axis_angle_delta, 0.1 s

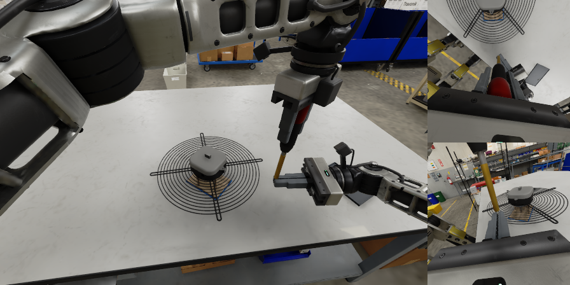R 417 -162 885, 5 99 -10, 100 -5 0, 2. L 417 -150 1039, 1 -1 -100, 63 -78 1, 35. Base. Head 0 40. Camera 125 0 1255, 77 0 -64, 0 -100 0

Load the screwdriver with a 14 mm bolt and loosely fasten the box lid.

right position: 0.0 -0.1 0.0; rotation: -0.06 0.32 -0.95 0.1; gripper: 1.3
left position: -0.1 0.0 0.1; rotation: -0.03 1.00 -0.01 0.5; gripper: 2.5
base: 0.0 0.0 0.0
head: -0.1 0.0
